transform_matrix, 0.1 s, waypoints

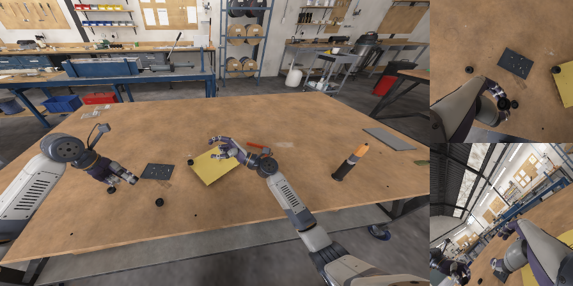R 561 -66 198, 0 100 -2, 97 0 26, 51, tips 15 13 125, 24 80 125, 6 80 126, -10 40 66, -21 39 59. L 496 245 141, -26 -69 -68, -61 -43 67, 25, tips 15 -26 124, 24 -66 125, 6 -66 125, -10 -43 56, -22 -42 51. Base. Head -8 40. Camera 134 -12 589, 76 -11 -64, -14 -99 0
right matrix: -0.258 0.966 0.003 0.561 0.020 0.003 1.000 -0.066 0.966 0.258 -0.020 0.198; gripper: 0.051; thumb: 0.015 0.013 0.125; index: 0.024 0.080 0.125; middle: 0.006 0.080 0.126; ring: -0.010 0.040 0.066; little: -0.021 0.039 0.059
left matrix: 0.747 -0.611 -0.263 0.496 -0.590 -0.425 -0.687 0.245 0.308 0.668 -0.678 0.141; gripper: 0.025; thumb: 0.015 -0.026 0.124; index: 0.024 -0.066 0.125; middle: 0.006 -0.066 0.125; ring: -0.010 -0.043 0.056; little: -0.022 -0.042 0.051
base: 0.000 0.000 0.000
head: -0.144 0.697

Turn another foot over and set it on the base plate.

right matrix: -0.263 0.965 0.002 0.560 0.003 -0.001 1.000 -0.044 0.965 0.263 -0.003 0.198; gripper: 0.052; thumb: 0.015 0.014 0.125; middle: 0.006 0.078 0.126; ring: -0.010 0.040 0.065; little: -0.021 0.038 0.059
left matrix: 0.859 -0.452 -0.239 0.517 -0.417 -0.349 -0.839 0.182 0.296 0.821 -0.489 0.161; gripper: 0.011; thumb: 0.016 -0.040 0.121; index: 0.023 -0.059 0.124; middle: 0.006 -0.060 0.123; little: -0.021 -0.041 0.052
head: -0.144 0.714
